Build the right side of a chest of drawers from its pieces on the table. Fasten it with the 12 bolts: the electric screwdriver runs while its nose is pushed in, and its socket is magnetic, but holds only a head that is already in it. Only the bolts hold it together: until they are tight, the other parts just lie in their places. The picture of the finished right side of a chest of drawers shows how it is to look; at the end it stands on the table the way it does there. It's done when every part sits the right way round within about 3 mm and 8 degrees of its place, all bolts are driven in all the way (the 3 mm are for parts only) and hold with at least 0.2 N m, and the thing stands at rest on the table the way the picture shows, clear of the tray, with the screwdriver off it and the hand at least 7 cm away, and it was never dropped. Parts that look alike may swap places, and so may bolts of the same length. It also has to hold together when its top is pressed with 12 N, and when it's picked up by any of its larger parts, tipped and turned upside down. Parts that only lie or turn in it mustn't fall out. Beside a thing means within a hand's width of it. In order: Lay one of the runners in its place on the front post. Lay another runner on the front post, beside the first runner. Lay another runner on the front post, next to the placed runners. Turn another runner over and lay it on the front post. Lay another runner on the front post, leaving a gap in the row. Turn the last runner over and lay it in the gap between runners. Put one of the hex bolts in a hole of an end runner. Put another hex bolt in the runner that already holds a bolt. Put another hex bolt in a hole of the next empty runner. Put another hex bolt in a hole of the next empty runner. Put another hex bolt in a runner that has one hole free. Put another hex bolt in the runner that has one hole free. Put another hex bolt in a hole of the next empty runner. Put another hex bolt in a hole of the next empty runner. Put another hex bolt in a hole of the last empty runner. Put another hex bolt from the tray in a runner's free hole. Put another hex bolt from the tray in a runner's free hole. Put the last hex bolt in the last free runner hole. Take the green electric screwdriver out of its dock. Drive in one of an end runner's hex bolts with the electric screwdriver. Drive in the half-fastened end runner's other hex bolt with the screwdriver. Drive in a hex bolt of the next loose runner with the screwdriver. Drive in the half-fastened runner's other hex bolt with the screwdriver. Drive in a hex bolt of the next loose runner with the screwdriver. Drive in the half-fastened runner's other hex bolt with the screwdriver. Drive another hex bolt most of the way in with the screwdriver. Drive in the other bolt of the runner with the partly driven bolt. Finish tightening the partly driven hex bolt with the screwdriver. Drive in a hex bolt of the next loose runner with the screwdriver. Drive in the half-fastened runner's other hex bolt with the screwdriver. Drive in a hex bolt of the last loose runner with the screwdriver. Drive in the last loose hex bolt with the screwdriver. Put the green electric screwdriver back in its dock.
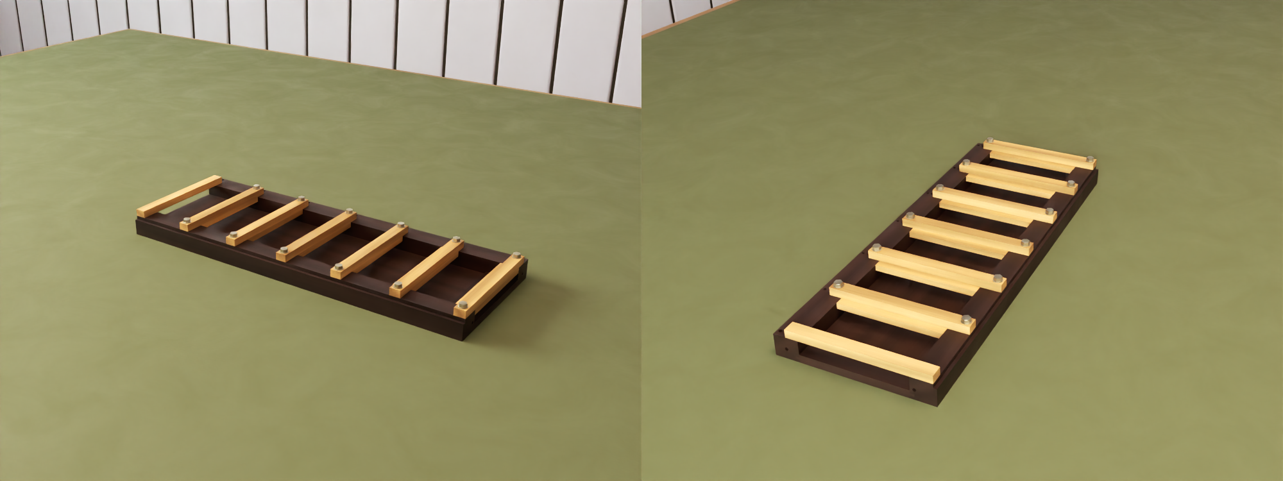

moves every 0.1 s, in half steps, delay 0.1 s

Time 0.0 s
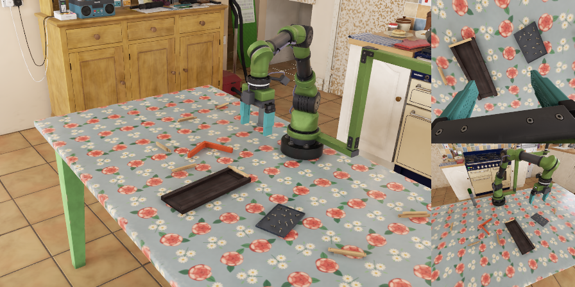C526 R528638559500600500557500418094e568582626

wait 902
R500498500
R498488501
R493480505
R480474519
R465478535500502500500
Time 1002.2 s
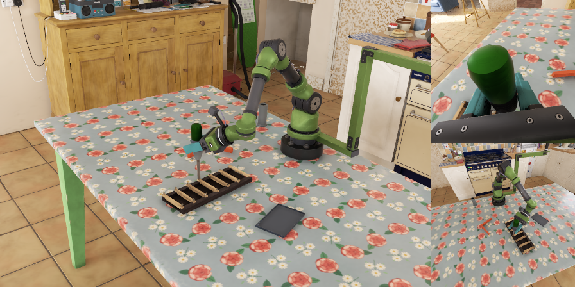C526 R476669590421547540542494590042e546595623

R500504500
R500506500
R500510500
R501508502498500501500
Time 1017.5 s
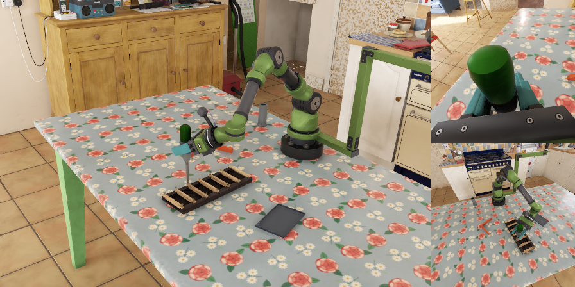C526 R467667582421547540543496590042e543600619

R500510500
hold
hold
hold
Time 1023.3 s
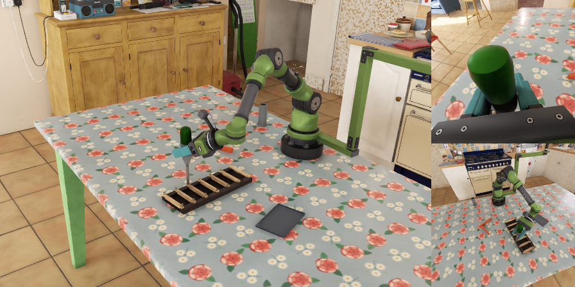C526 R467668582420545540543496590042e543601618

R517494480517500514500
R521494474523500518500
R522496471524500520500e517536449
R522498471524500520500
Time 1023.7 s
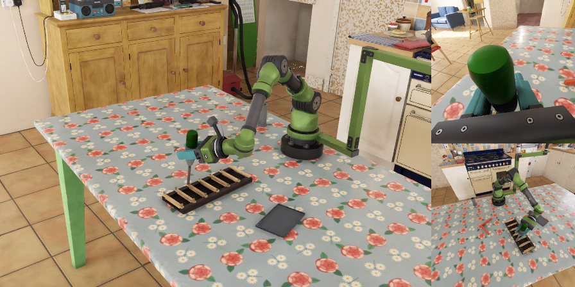C526 R471667578416529545544488589042e546604610

R523500473522500521500
R523500473522500521500
R522500475519500518500
R516500482514500513500
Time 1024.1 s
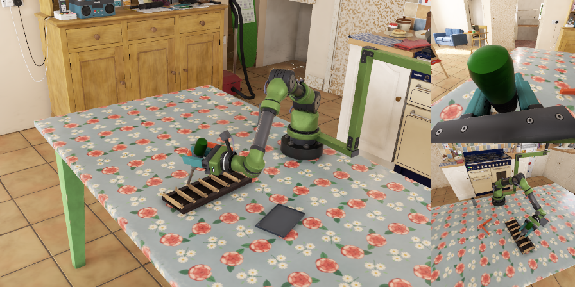C526 R476668572413507549547480586042e552613600

R509498490510498509500
R505490496
R506480498496500500500
R509470496483500492500
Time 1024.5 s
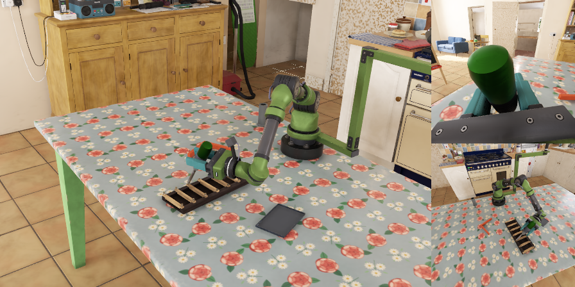C526 R479666570412500548547478585042e555617595

R515468494473498483500
R518476492464498476500
R522490491459498474500e485448552
R520500491463498479500
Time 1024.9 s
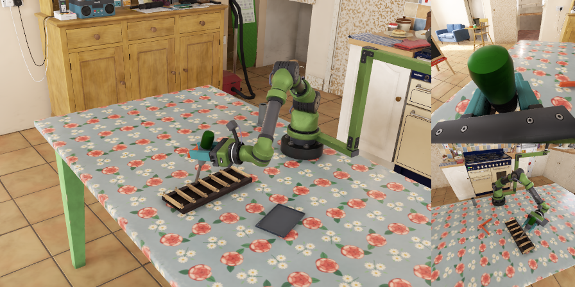C526 R482661569413522545544491589042e555607602

R516508491470498485500
R510512493479500487500
R507512497487500490500
R506510498
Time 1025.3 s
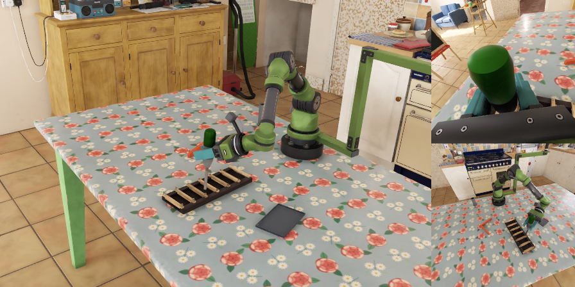C526 R485663567417540538543503590042e552601609

R502508499497500499500
R500504500497500499500
R500500500
hold
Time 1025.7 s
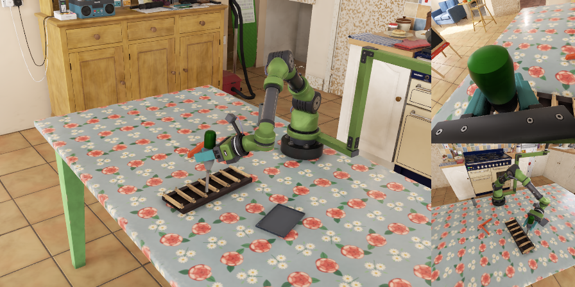C526 R485665567417542537543505590042e551601610

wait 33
R499498498
R497498497501500497500
R491500495504500494500
R489500494504498490500
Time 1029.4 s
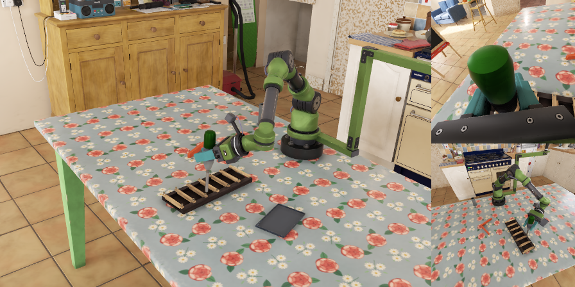C526 R485665567418543537543505590042e551601610

R489502494504498490500
R491502493505500491500
R491500495504500494500
R494498496502500495500
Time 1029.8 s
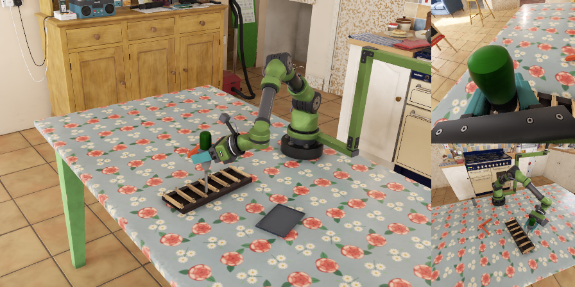C526 R483665565421547539543498590042e550603609

R497500497
R497500497501500497500
hold
hold
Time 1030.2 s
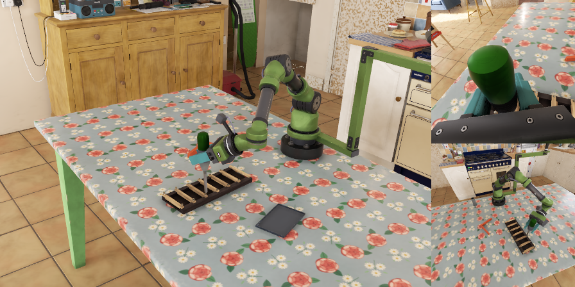C526 R482665565422549539543496590042e549604609

hold
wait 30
R498502501
R497504503
R497504503
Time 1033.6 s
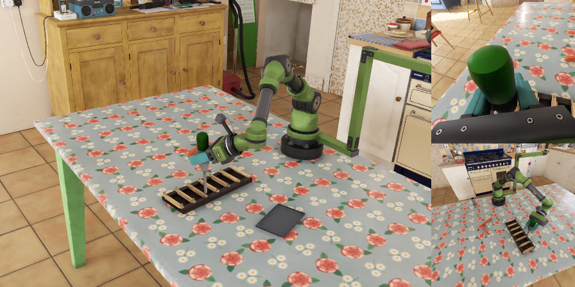C526 R481666565422549539543495590042e549604609

R498502501
R500504500
R502504499
hold
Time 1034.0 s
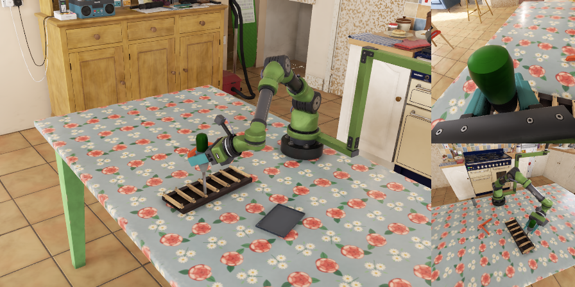C526 R481667565422549539543495590042e549604609

hold
hold
hold
hold
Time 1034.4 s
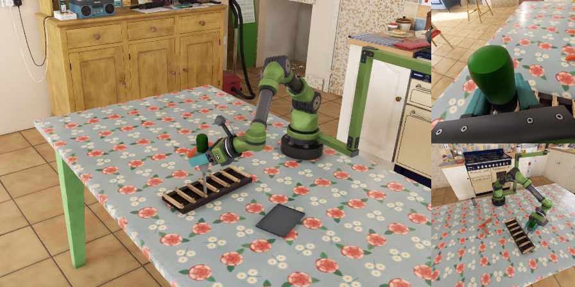C526 R481667565422549539543495590042e549605608

hold
hold
hold
hold
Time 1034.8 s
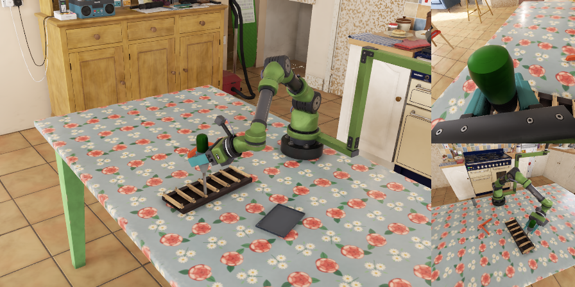C526 R481667565422549539543495590042e549604608

hold
hold
hold
hold
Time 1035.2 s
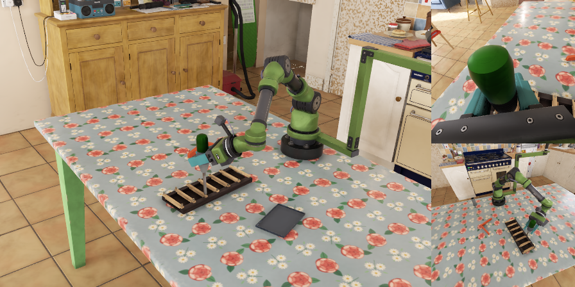C526 R481667565422549539543495590042e549604608

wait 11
R501498502
hold
R501502502
R502506499
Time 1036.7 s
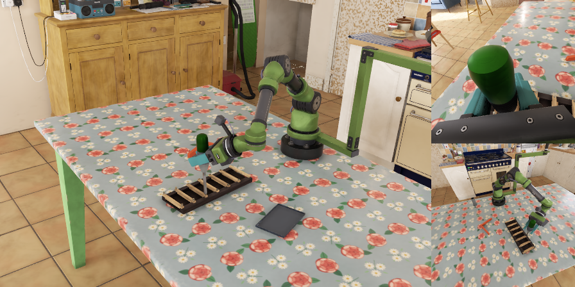C526 R481667565422549539543495590042e549604609

R502508499
hold
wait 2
R500506500
R501508502
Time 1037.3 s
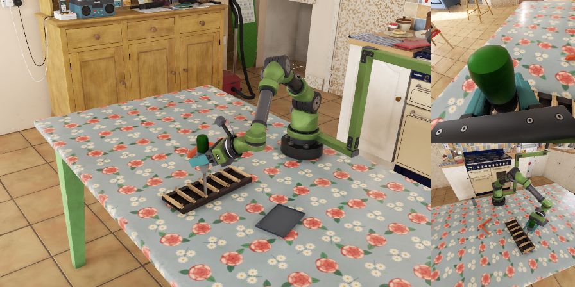C526 R481668565422549539542495590042e549605608

R501510502
hold
R500508500
R500508500
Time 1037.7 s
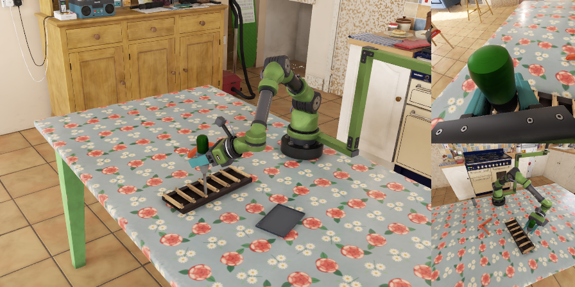C526 R481668565422549539542495590042e548605608

hold
hold
hold
hold
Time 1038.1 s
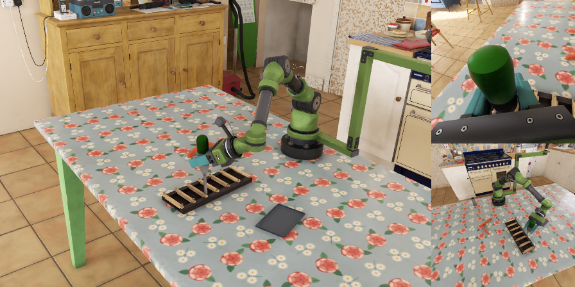C526 R481668565422549539542495590042e548605608

hold
hold
hold
hold
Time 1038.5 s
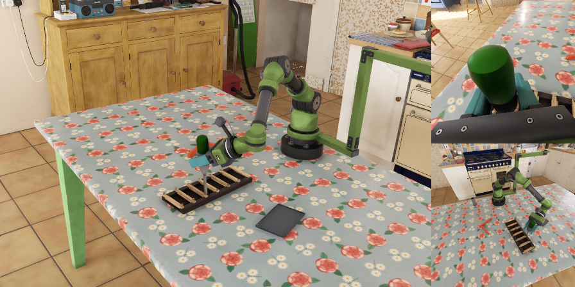C526 R481668565422549539542495590042e548605608

hold
hold
hold
hold
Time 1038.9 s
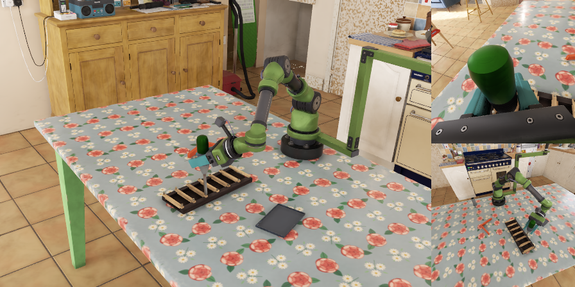C526 R482669565422549539542495590042e548605608

hold
hold
hold
hold
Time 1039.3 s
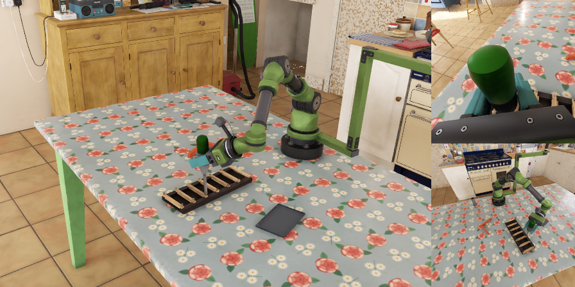C526 R481669565422549539542495590042e548605608

hold
hold
hold
hold
